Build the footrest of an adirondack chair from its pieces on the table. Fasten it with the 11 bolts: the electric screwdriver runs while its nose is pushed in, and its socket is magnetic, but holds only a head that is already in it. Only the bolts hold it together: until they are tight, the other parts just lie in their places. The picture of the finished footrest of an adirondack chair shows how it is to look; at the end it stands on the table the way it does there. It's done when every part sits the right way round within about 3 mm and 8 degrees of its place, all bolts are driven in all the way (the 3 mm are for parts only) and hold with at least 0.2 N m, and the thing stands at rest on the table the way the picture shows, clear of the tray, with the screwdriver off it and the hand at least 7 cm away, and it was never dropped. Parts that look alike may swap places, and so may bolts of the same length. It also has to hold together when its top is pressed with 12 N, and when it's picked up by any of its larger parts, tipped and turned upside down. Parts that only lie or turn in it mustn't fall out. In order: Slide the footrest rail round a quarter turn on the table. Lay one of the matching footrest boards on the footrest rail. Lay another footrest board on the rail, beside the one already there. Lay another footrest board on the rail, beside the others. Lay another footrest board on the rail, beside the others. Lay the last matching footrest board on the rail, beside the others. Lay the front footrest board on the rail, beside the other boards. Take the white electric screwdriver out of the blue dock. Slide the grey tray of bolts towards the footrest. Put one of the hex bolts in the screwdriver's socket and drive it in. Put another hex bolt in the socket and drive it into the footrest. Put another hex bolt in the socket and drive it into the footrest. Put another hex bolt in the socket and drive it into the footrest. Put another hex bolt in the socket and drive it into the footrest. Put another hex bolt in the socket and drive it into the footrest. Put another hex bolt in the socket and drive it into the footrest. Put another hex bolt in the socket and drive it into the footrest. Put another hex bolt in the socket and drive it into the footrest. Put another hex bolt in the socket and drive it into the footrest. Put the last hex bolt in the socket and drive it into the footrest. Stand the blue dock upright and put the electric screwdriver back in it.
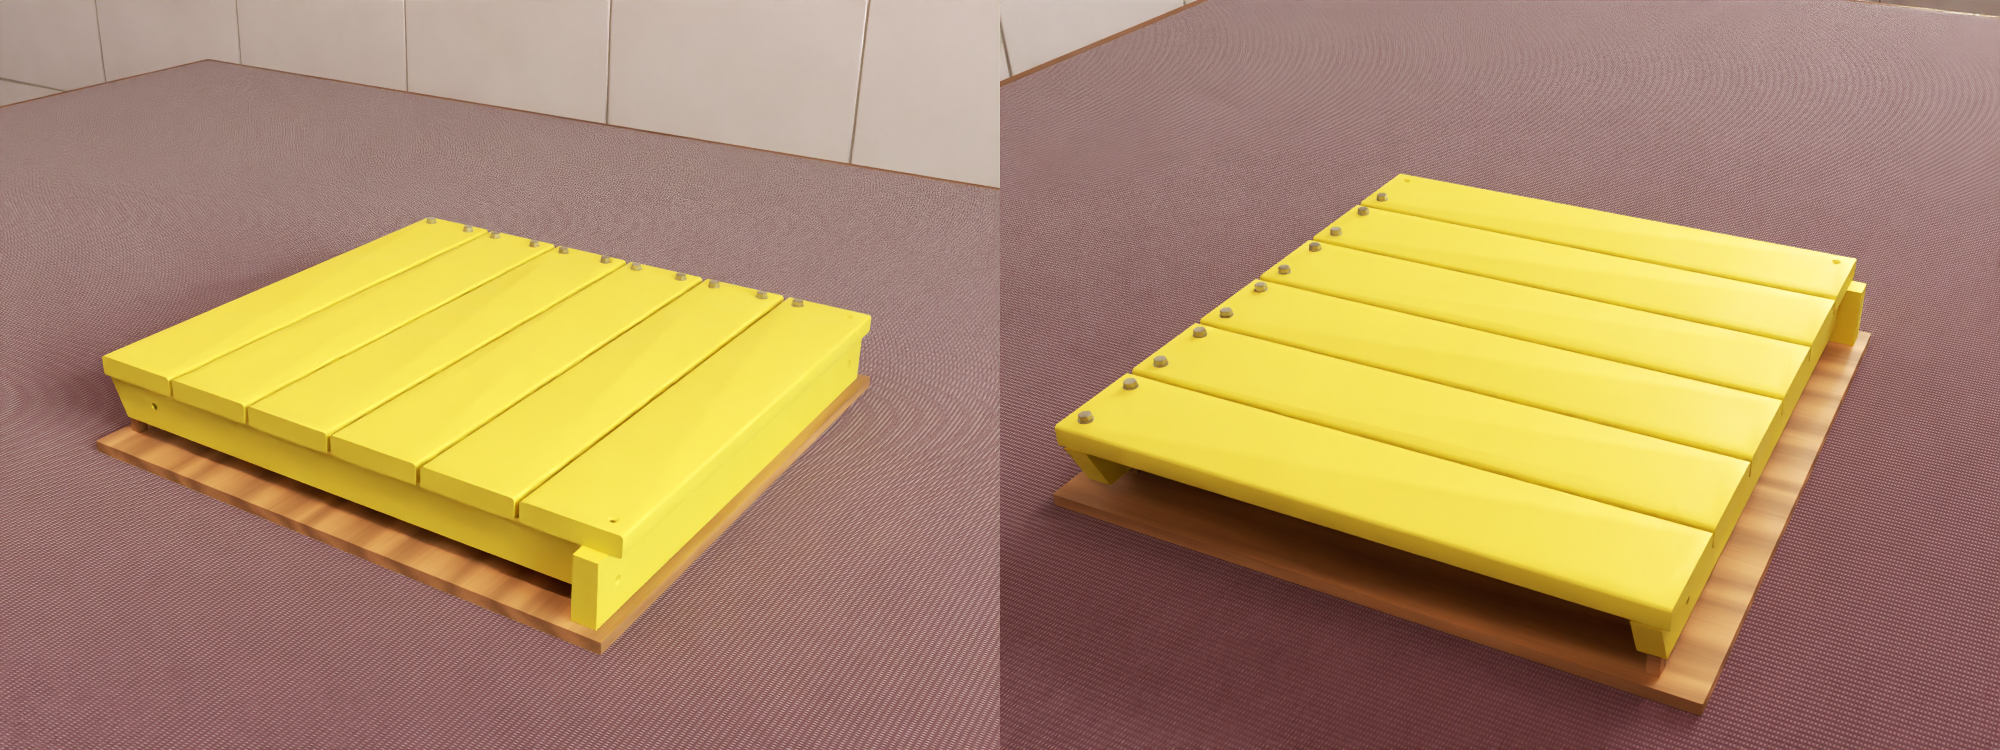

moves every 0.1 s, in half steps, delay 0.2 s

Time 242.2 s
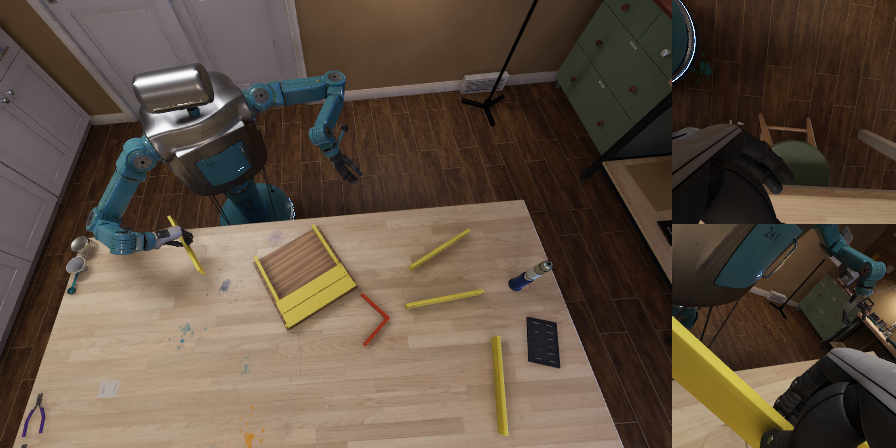C563 R339763369506600504581493558005t515534624i521554626m504555625e265747385 L505755432576536446528407478044t515483625i521424625m504424626e485719519

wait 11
Rt504519494
hold
hold
hold
hold
Rm500496498
hold
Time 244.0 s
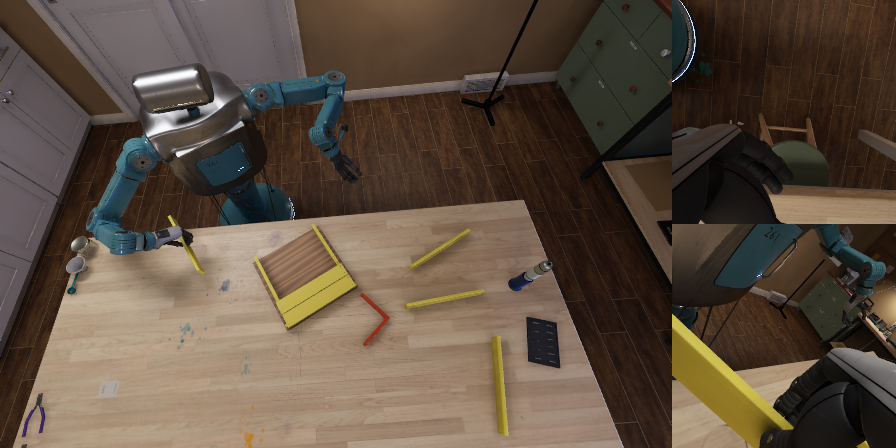C563 R339763369506600504581493558005t516534625i521554626m504555625e265747385 L505755432576536446528407478044t515483625i521424625m504424626e485719519

Rt503519493
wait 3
R502498500
R508498500496498501500
R519498498494494501500
R534498494489488502500
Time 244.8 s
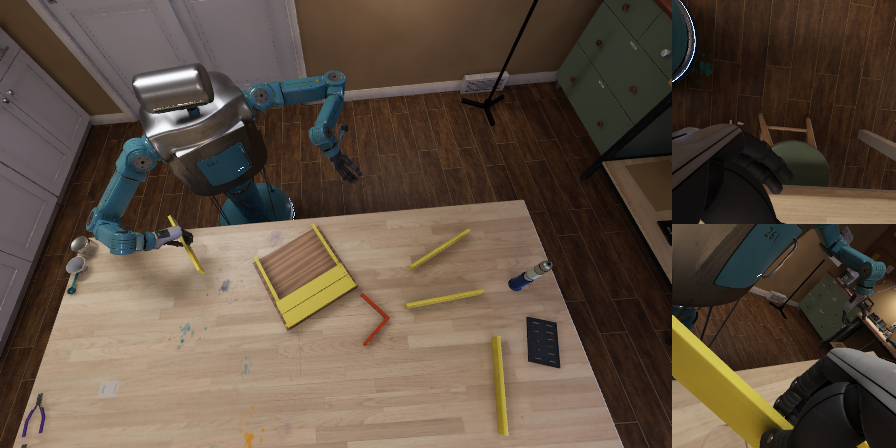C563 R340763369506600503581493558005t515534624i521554626m504556625e266747384 L505755432576536446528407478044t515483625i521424625m504424626e485719519

R547498491483484503500
R560498487479482504500
R570498485475478503500
R577498483473476503500e575492452
